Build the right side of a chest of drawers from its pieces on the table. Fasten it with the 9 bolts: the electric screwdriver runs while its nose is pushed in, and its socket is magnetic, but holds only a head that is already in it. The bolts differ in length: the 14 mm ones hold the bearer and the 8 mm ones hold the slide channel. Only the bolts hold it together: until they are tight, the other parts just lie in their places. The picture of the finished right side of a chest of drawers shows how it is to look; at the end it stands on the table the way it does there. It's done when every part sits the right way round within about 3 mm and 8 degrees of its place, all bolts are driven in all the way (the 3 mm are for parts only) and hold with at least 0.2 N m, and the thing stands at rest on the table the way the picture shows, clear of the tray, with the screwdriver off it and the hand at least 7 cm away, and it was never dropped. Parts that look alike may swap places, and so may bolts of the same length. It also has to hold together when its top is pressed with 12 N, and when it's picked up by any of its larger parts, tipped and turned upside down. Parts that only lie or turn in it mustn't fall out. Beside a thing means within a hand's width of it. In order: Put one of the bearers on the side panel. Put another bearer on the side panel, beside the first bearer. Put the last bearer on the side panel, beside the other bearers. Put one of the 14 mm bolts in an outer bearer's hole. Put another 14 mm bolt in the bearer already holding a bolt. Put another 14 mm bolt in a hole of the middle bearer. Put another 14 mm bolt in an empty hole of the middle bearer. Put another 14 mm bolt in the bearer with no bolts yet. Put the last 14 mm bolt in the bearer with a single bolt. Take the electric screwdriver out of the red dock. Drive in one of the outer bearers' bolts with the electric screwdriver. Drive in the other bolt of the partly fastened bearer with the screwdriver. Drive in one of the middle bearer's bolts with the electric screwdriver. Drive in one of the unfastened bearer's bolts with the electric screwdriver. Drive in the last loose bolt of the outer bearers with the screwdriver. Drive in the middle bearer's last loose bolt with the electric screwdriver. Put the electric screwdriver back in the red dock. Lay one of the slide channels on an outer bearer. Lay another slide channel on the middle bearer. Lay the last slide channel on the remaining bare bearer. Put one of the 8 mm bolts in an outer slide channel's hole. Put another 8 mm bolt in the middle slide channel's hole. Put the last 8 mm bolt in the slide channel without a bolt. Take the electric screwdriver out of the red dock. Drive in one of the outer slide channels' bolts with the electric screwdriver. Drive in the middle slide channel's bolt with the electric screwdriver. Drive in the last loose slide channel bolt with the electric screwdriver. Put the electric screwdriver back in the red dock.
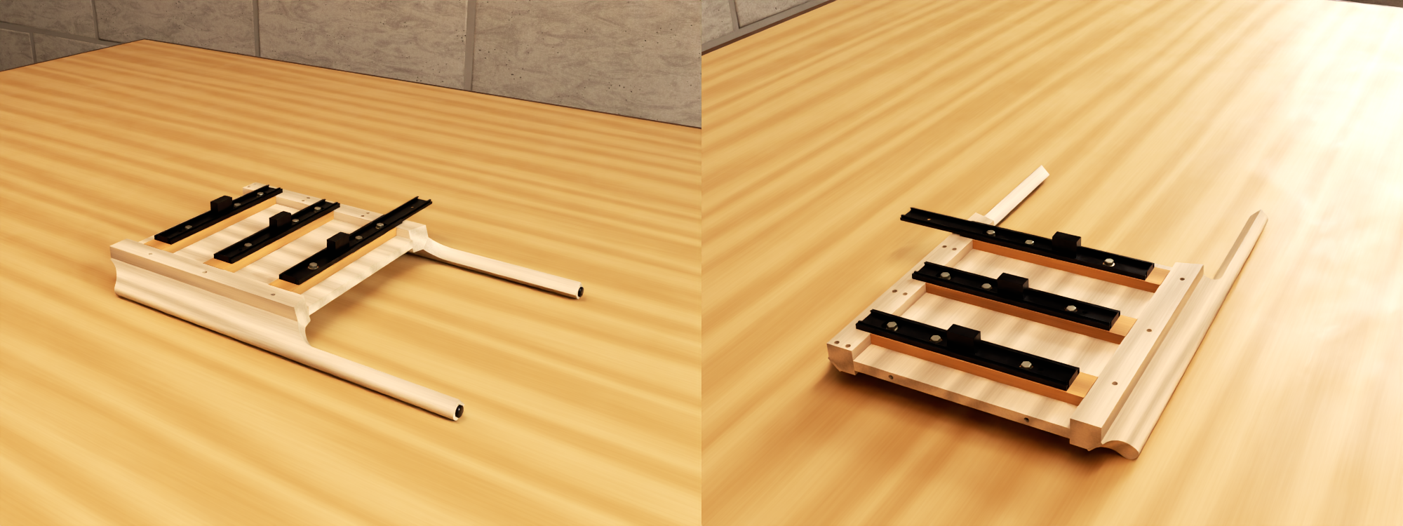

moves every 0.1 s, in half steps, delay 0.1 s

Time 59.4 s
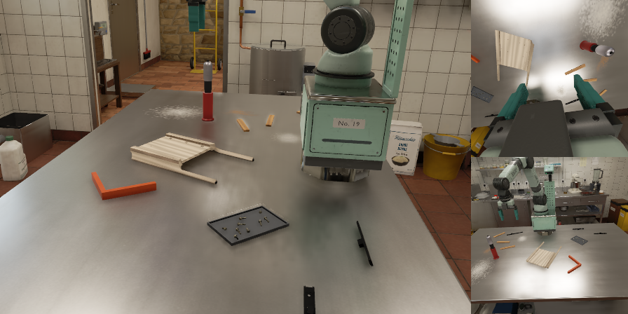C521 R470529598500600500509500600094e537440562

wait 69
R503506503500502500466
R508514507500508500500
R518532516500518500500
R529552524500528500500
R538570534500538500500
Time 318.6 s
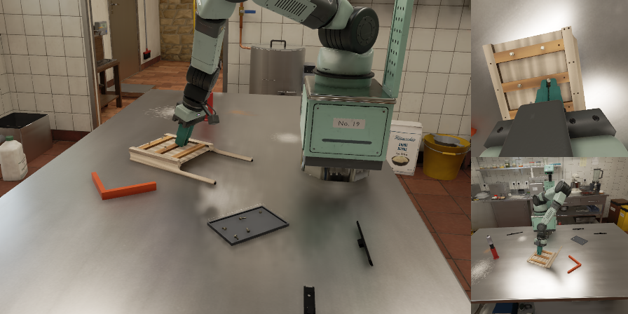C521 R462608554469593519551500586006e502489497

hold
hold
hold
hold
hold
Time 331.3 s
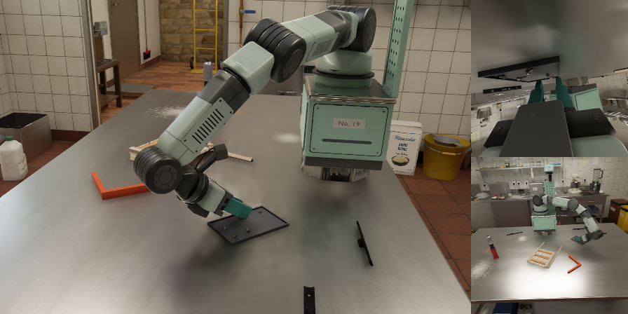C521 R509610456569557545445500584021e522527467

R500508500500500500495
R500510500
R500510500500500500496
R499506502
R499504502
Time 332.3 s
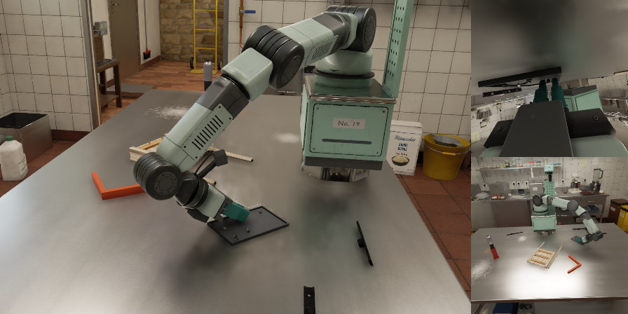C521 R509613456569557545445500583012e521530468

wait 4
R500500500500500500497
hold
hold
R500500500500500500497
hold
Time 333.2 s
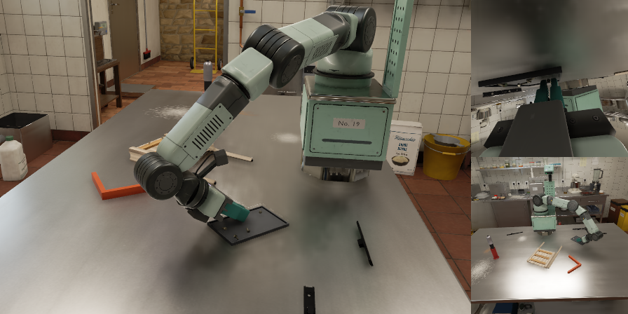C521 R509613456569557545445500583006e521529468

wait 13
R500500500500500500497
R499490502500500500505
R499478504
R485460516487492499500
R469446535471482497500
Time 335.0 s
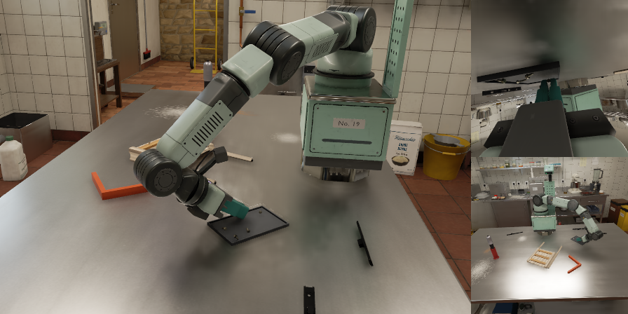C521 R509610457569557545445500583006e522527467

R453442554459472495500
R445448569452464492500
R439456577448458490500
R434460581445456491500
R438468581447456492500e467430556
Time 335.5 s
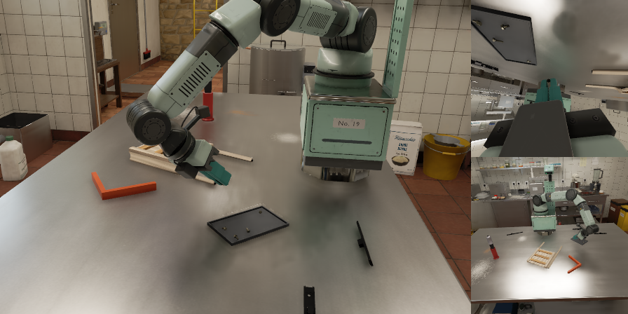C521 R497597471561569538427532560006e517502474

R439472583447456492500
R441478589444452491500
R444484588443452492500
R450492590444452495500
R453500591443452497500e461466594
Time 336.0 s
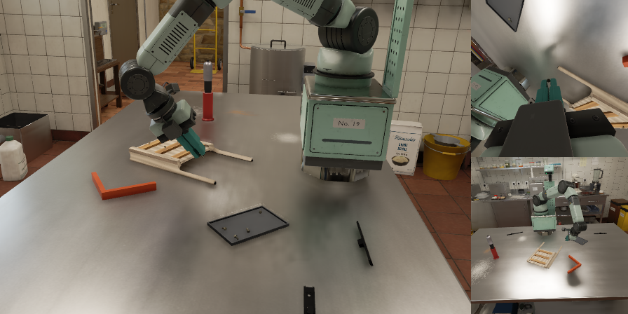C521 R481591493555580524417555504006e506486492

R456508595442452501500
R458514595440452504500
R461520592441452509500
R464524587444454512500
R466528586444456517500
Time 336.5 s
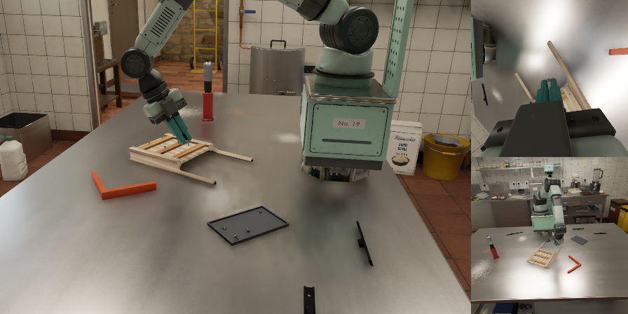C521 R470593517548588501428540443006e496480521

R473534575450462519500e483516614
R480532557461470517500
R489522534474480511500
R493512519486490507500e498510542
R497504507495496502500
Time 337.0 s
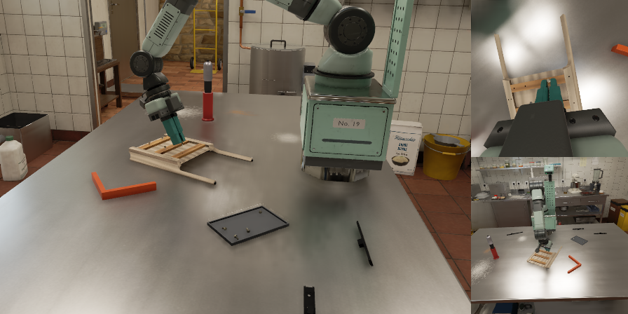C521 R464601534539590479448503415006e491483547

hold
R501500498
hold
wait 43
R500502500
R499506502e498504510
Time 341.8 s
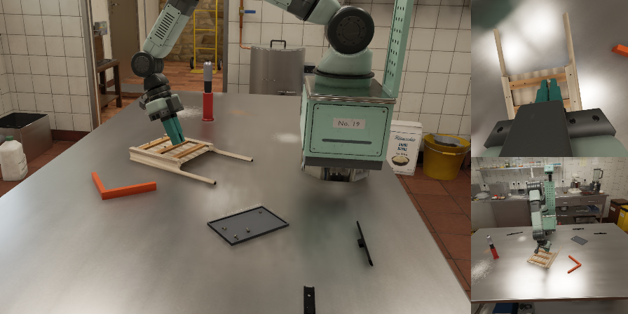C521 R463601535538590478450500414006e491484549

R499510502
R499510502e498508516
R500510500
R499510502
R500510500
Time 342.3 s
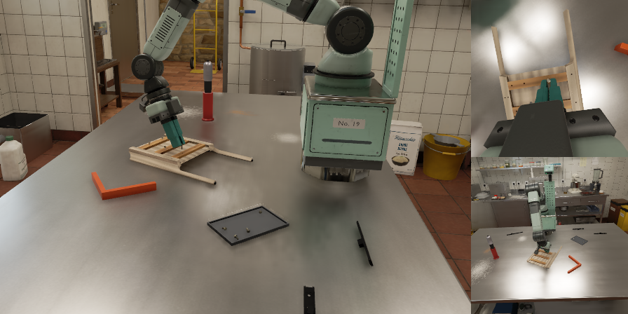C521 R463603535538590478450500414006e491486552

R500510500
R500508500
R500506500
R500506500
R500506500
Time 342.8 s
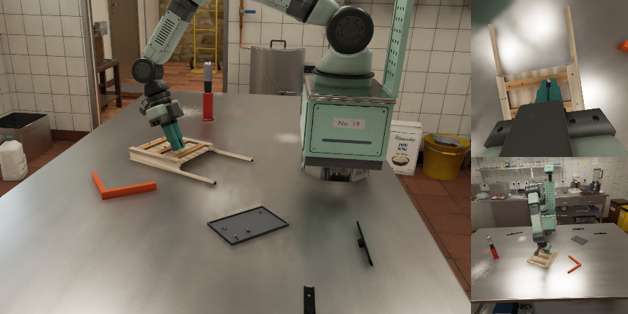C521 R463606535538590478450500414006e490488552

R500506500
R500508500
R500508500
R500508500
R500508500
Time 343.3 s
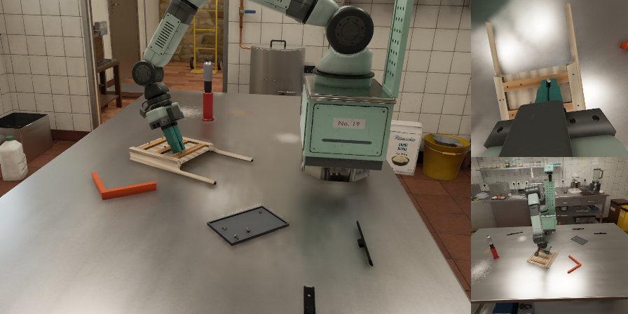C521 R463607535538590478450500414006e489489552

R500506500
R500500500
hold
hold
hold
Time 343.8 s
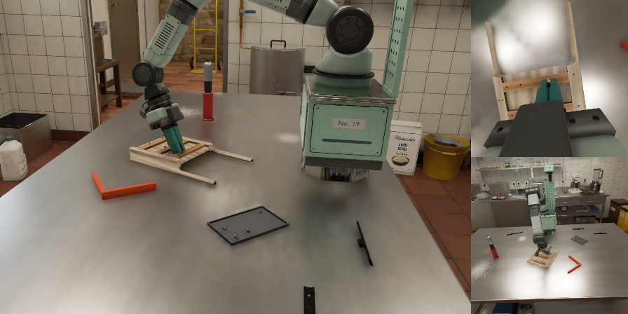C521 R463608535538590478450500414006e489489552

hold
hold
hold
hold
hold
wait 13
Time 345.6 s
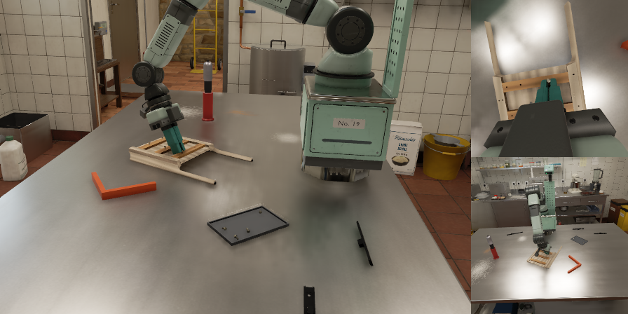C521 R463608535538590478450500414006e489489552

hold
R500500500500500500515
R500500500500500500507
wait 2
R500498500
R498488499
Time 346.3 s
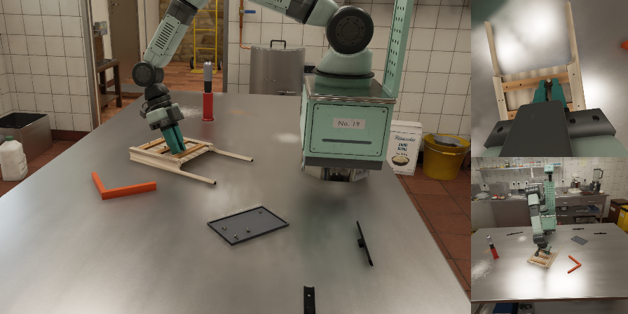C521 R463608535538590478450500414013e489489552

R500474496502500501500
R504456480510502497500
R511444461522506494500
R518446438533508494500
R525454422539510494500
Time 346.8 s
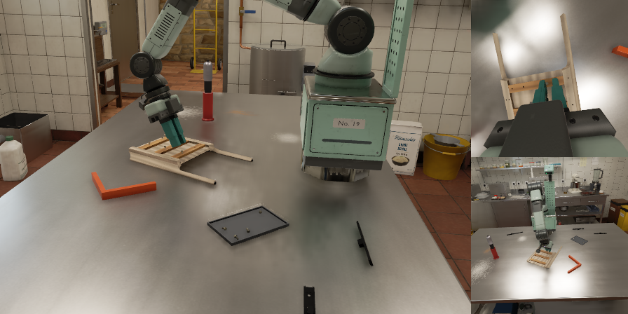C521 R464600531540590484448508415013e492482546

R530464413543510495500
R531470411546512499500
R534474408548512504500e544492367
R534480413546510508523
R535488411542510512500
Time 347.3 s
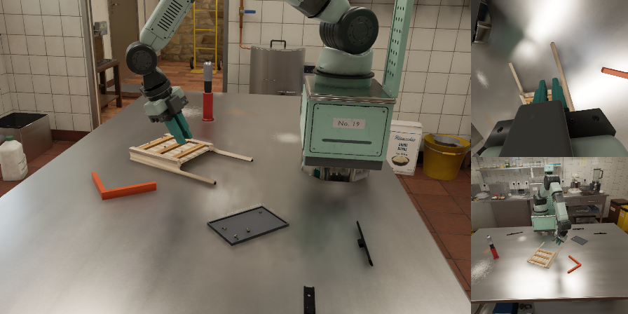C521 R472590509541590516440539430013e500476514

R538492410543510517500
R542498411543510521500
R543502414542510525500e569532392
R542508415538508528500
R545514414535506531500
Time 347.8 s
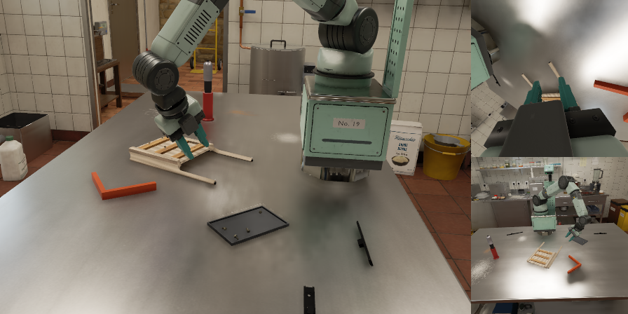C521 R482588486529584547427551455036e516480485

R549520414532506534500
R551526419529506535500
R552530424527504536500
R553534426525502540500e585578432
R552538428522502541500
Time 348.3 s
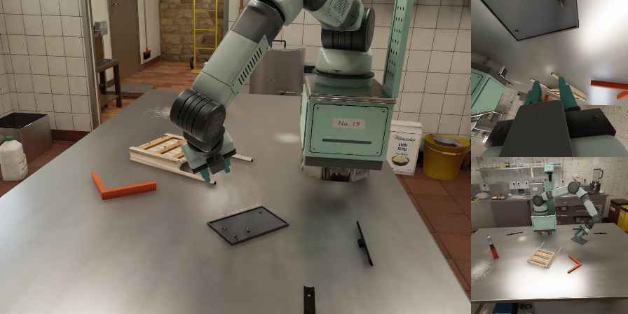C521 R495594464507573568411535471036e535495463

R553544431518500542500
R552550439513498537500
R543548450511498532500
R532540463508500524500
R519526479503500514500
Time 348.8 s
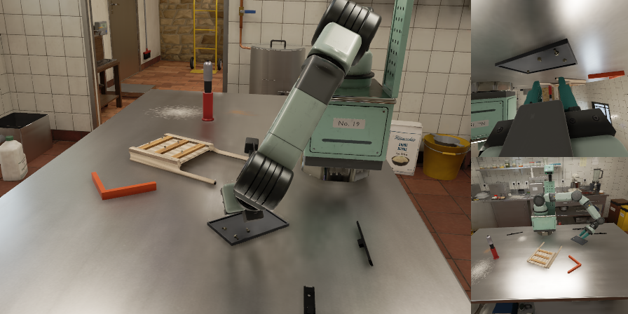C521 R508605447483560579403506475036e554518453

R508514490
R503506497499500502500
hold
hold
hold
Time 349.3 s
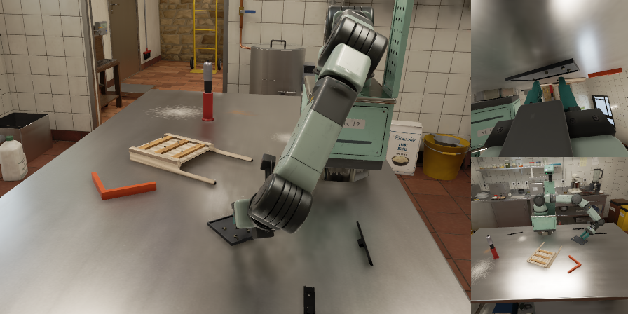C521 R511609445479557579403500475036e556524452

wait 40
R500500500500500500495
R500502500
R503504499
R503506499503500499495
R503508499503500499495
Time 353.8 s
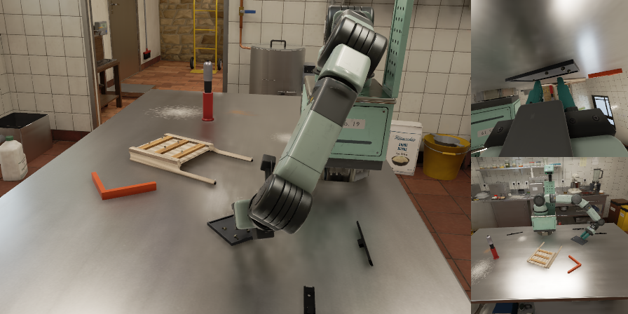C521 R511609444480557579403500475029e556524452

R500508500500500500495
R500510500500500500495
R500510500500500500495
R500510500500500500495
R501506498500500500495
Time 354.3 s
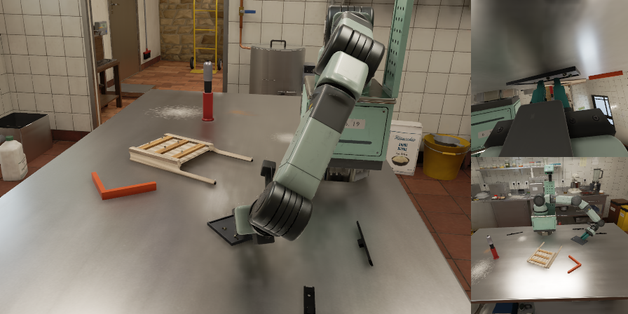C521 R511612444480557580403501475016e556527452

R500506500500500500496
R500506500
R502506501
R502506501
R500500500
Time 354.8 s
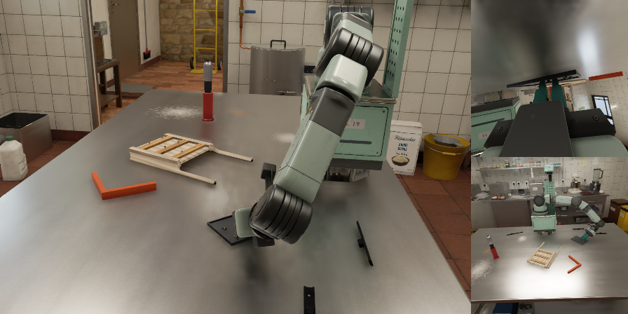C521 R511613444479557580403500475012e556529453

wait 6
R500500500500500500497
R502500501500500500508
hold
R500500500500500500497
R498500499500500500497
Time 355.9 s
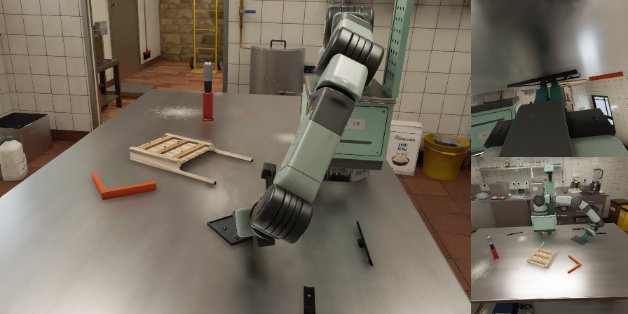C521 R512613444480557580403501475010e556529453

hold
hold
hold
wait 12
R500498500500500500497
R499488502
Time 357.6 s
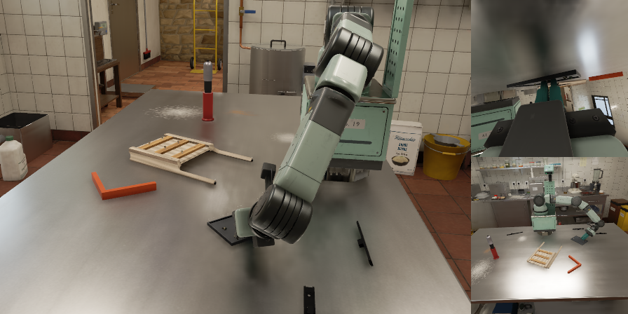C521 R511613444480557580403501475007e556529453

R496474505499500497500
R479460522497500486500
R460448540493502474500
R451448558491502464500
R448450567486502460500
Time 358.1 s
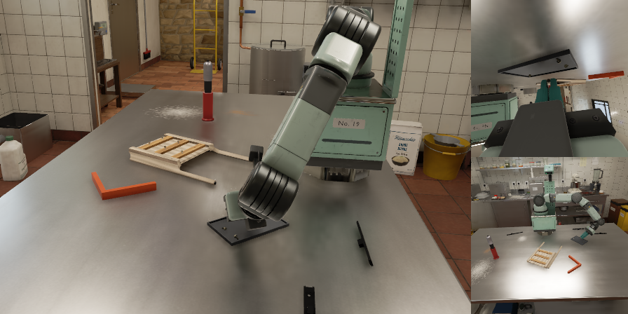C521 R507605449486560579404509475006e552517453

R442456576482500458500
R441462580480500458500
R443466585478498459500
R446468588474498462500e420432572
R452474589471496465500
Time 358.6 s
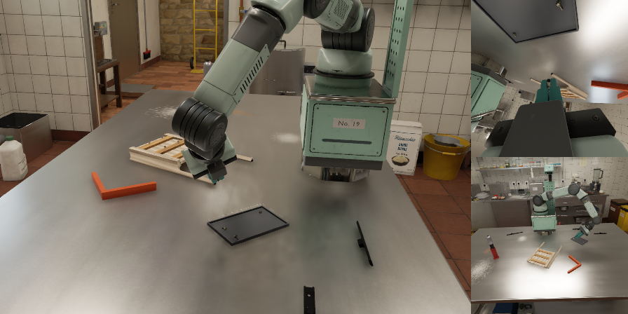C521 R492594469511573568413540471006e531494466

R453476593468496466500
R459482593467494470500
R459484600464494471500
R463492599460494476500e439464605
R466498598459492479500
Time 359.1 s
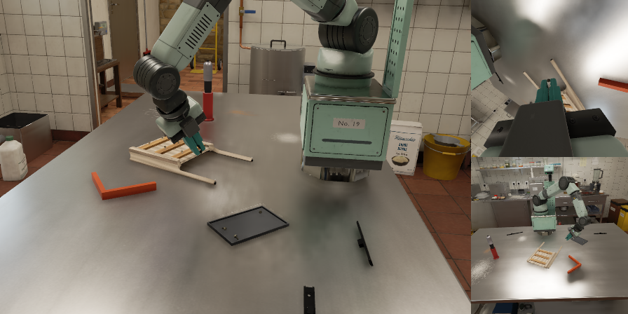C521 R481588493532583545429553453006e512479490

R473502597459490484500
R473504601456490487500
R480508595456490491500
R484516601455490495500
R490524597455490499500
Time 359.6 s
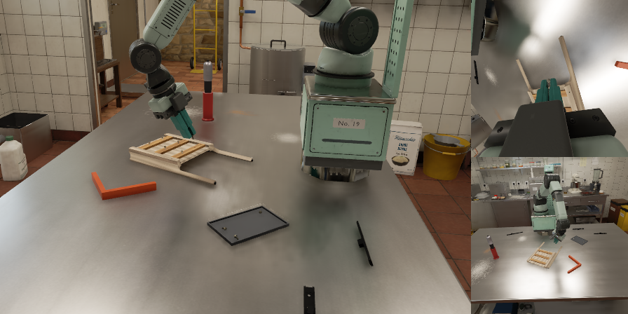C521 R473589519543589515441540429006e499474521

R491528593458490503500e484512623
R494536590459490505500
R496540576464492509500
R496534559475494509500
R498522538484496507500e502520565
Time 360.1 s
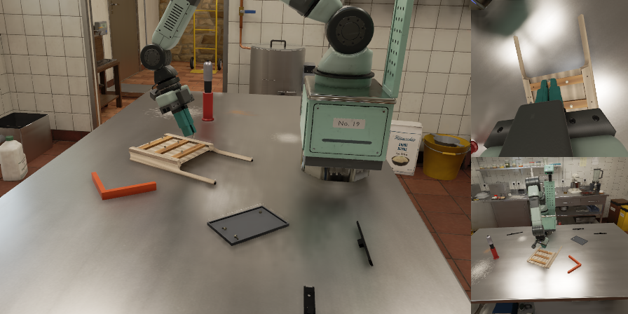C521 R471597543540590484448508415006e495478554

R502512518492498503500
R502504507
hold
hold
hold
hold
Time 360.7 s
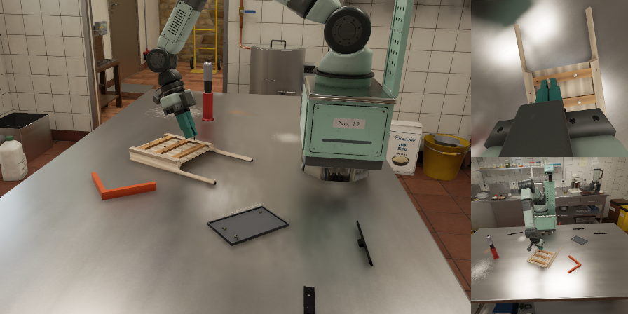C521 R471600548538590478449500414006e495480563

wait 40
R500504500
R500508500e499510513
R500510500
R501512503e498512516
R500512500
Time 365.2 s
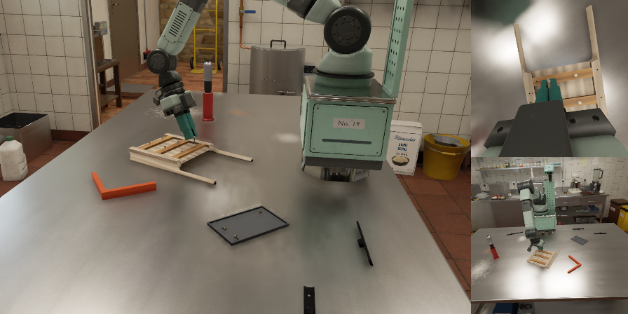C521 R471602548538590478449500414006e495482564

R500512500
R500512500
R502512501
R502510501
R500508500
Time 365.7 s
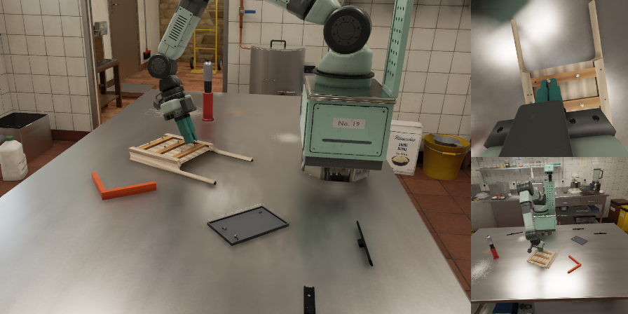C521 R471605548538590478449500414006e494484566

R499506502
R500506500
R500506500
R500506500
R500508500
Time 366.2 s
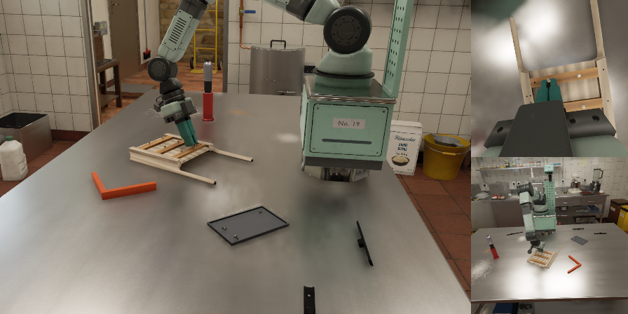C521 R471607548538590478449500414006e494486566

R502508501
R502508501
R500508500
R500500500
hold
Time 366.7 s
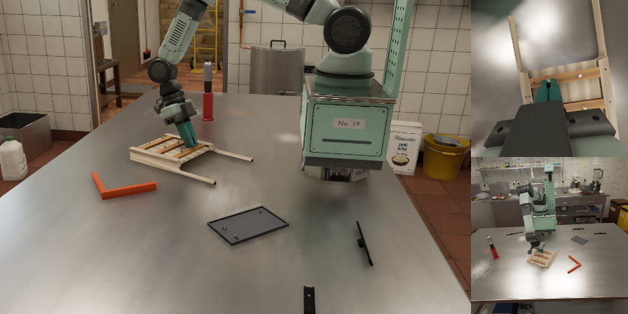C521 R471608548538590478449500414006e493487566

hold
hold
hold
hold
hold
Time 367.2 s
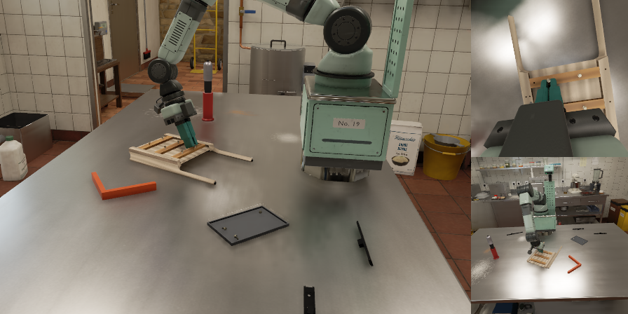C521 R471608548538590478449500414006e493487566

hold
hold
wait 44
R500500500500500500507
hold
hold
